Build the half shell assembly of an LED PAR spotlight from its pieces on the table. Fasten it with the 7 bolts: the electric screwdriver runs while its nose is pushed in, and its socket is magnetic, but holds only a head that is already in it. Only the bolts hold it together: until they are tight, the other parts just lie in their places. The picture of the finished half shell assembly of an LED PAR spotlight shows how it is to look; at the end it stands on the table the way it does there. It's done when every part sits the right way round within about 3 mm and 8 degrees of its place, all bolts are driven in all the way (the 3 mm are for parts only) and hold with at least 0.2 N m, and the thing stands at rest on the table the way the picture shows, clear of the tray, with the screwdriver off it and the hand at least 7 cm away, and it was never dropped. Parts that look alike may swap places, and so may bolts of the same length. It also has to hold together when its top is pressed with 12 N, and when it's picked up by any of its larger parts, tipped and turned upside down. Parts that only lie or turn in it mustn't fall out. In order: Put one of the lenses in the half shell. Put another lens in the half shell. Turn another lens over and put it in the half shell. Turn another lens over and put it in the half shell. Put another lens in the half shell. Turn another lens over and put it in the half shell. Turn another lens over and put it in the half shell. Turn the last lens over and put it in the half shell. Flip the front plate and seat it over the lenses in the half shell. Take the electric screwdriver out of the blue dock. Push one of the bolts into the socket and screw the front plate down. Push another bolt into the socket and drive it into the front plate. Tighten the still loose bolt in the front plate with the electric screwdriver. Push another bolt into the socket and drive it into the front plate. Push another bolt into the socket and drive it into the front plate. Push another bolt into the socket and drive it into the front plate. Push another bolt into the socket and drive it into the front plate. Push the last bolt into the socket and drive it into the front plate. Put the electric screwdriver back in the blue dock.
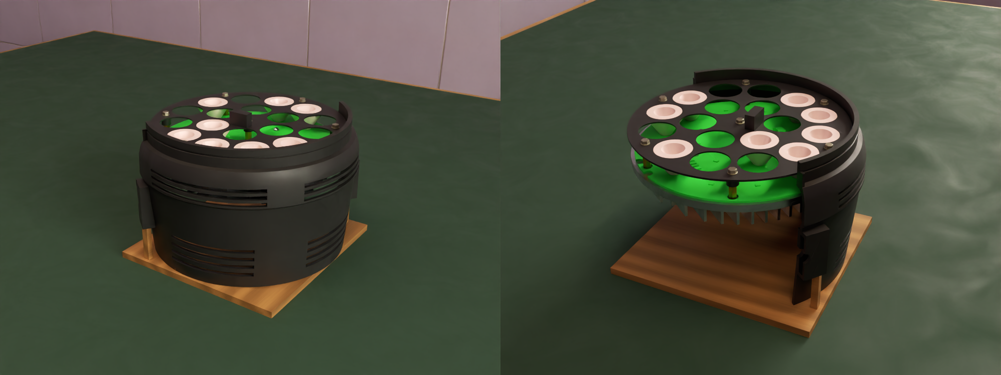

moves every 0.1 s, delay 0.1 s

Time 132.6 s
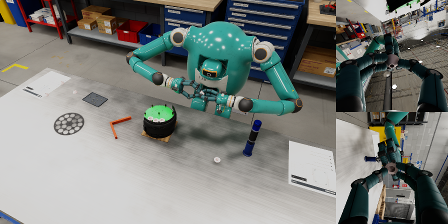C542 R539687501590508457510401503018t500482645i512517647m488517646e444686588 L543688499409500541462466414019t500520630i512484630m488483631e667702493

R501500499e498497498
R502500500
R502500500
R500500500 L500500500
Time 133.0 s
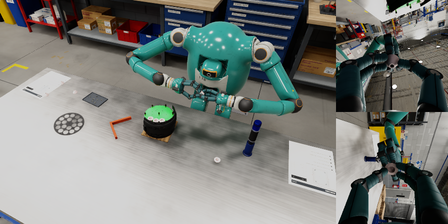C542 R540687501590508457510401503018t500482645i512517647m488517646e444685587 L543688499409500541462466414019t500520630i512484630m488483631e667702493

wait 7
Rt500502500i500497500m500498500
Rt500505500i500495500m500495500
Ri500495500
Rt500505500i500500499m500500499
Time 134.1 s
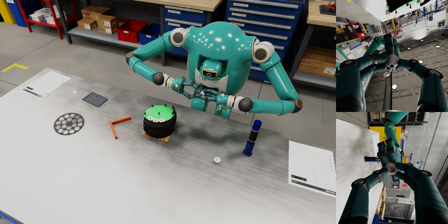C542 R540687501590508457510401503013t500484645i512515647m488515647e444685587 L543688499409500541462466414019t500520630i512484630m488483631e667702493

Rt500502499i500497499m500498499
Rt500504498i500495498m500496499
Ri500495499
hold
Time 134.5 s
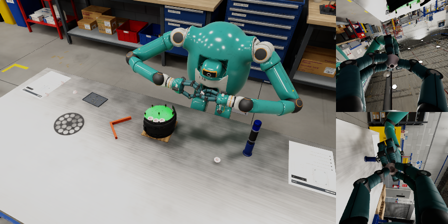C542 R540687501590508457510401503011t500486645i512514646m488514647e444685587 L543688499409500541462466414019t500520630i512484630m488483631e667702493

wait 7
Lt500497499i500502500
Lt500499499i500501500m500501499
Lt500501500i500499500m500499500
Lt500502500i500498500m500498500
Lt500503500i500497500m500497500
Lt500504500i500495500m500495500
Lt500504500i500493500m500493500
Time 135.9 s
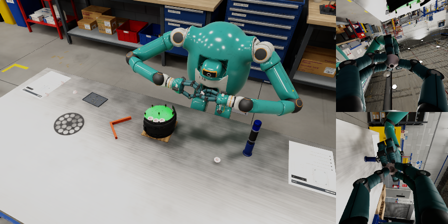C542 R540687501590508457510401503011t500486645i512514647m488514647e444685587 L543688499409500541462466414024t500522630i512482630m488481630e667702493

Lm500495500
hold
hold
hold
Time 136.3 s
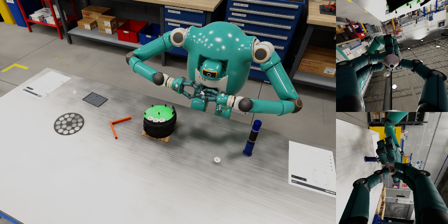C542 R540687501590508457510401503011t500485645i512513647m488513647e444685587 L543688499409500541462466414034t500526630i512475630m488475630e667702493

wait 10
R498500501499500501500 L502500499
R494499502499500502500 L506500497
R488498501496500507500 L514498493499500497500
R483498499493499514500 L523496489497500492500
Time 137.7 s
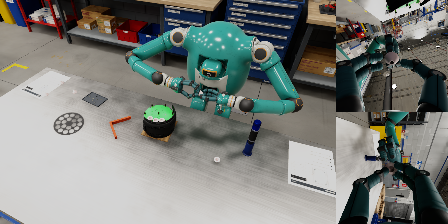C542 R537687501589511457515401505011t500485645i512513647m488513647e443683589 L546688498409502541461466414034t500526630i512475630m488475630e670701493

R479497496489497521500 L532493485493500486500
R477497493486495527500 L538489481490500480500
R476497490484493531500 L542486479488500475500
R476497489484490533500e492462485 L543485478488500471500
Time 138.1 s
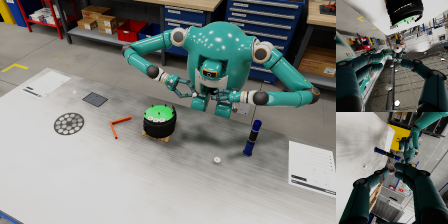C542 R528686499584535458549417526011t500485645i512513647m488513647e438668586 L562684490413533538452467419034t500526630i512475630m488475630e684675488

R477498489485488533500 L543484478487501470500
R478500489487487532500 L543484477486501470500
R479504490488484532500 L543485476486500469500
R481506491489482531500 L543484477486500469500
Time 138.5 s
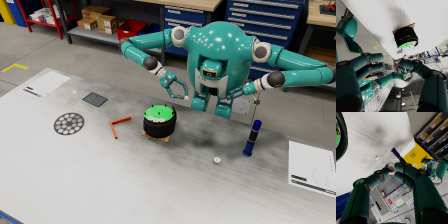C542 R518687494567564463572456554011t500486645i512513647m488513647e437658578 L581678480438574527439476424034t500526630i512475630m488475630e688644487

R482511491491481530500 L542485477487500470500
R483514491493479530500 L542486477486500469500
R484516491495477530500 L540487478487501470500
R485516492497476529500 L536489481488501473500
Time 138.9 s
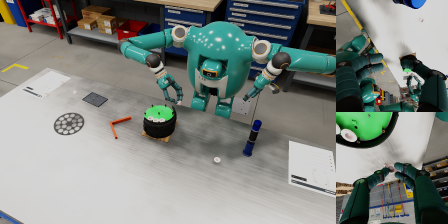C542 R510693490544585472561494579010t500486645i512513647m488513647e439655566 L600672471477597510432491427034t500526630i512475630m488475630e683636483

R485516492499475528500 L528492485491500479500
R484516492500474527500e510491469 L519495490493500485500
R485516492502474524500 L510498494496501491500e495496496
R487515493504476522500
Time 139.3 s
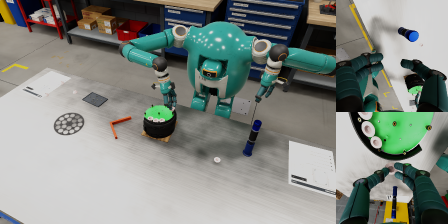C542 R502701487517597484526512596010t500486645i512513647m488513647e444652553 L610670466500600500431500428034t500526630i512475630m488475630e680635480

R490510494504481518500
R493511497504486512500 L500503500
R495504497501492506500
hold
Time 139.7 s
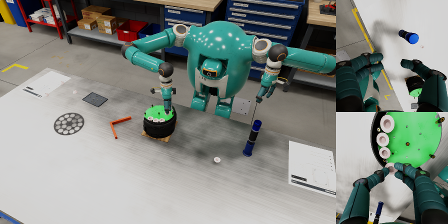C542 R498704485501599490502510599010t500486645i512513647m488513647e448651547 L610670465500600500430500428034t500526630i512475630m488475630e680634480

R500500500500500501500
hold
hold
hold
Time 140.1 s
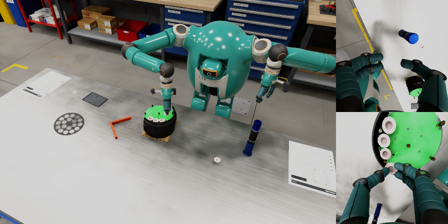C542 R498705485500599490501510599010t500486645i512513647m488513647e448650546 L610670465500600500430500428034t500526630i512475630m488475630e680634480

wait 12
R500503500
R500506500500500499500
R500511500
R499513500499500499500
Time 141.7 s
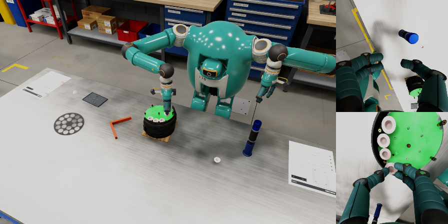C542 R498706485501599490502510599010t500486645i512513647m488513647e448652547 L610670465500600500430500428034t500526630i512475630m488475630e680634480

R500514500
R500513501
R500509500
R500506500
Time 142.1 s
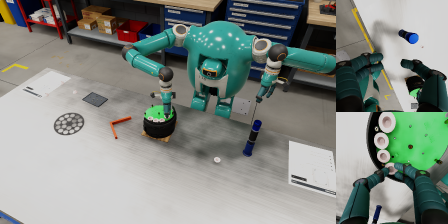C542 R498711485501599489502511599010t500486645i512513647m488513647e448654547 L610670465500600500430500428034t500526630i512475630m488475630e680634480

hold
R500501500
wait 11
R500501500
hold
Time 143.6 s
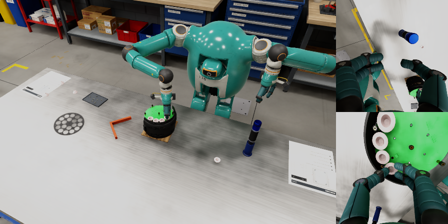C542 R498713485501599489502511599010t500486645i512513647m488513647e448655547 L610670465500600500430500428034t500526630i512475630m488475630e680634480

R501502500
hold
R500502499
hold
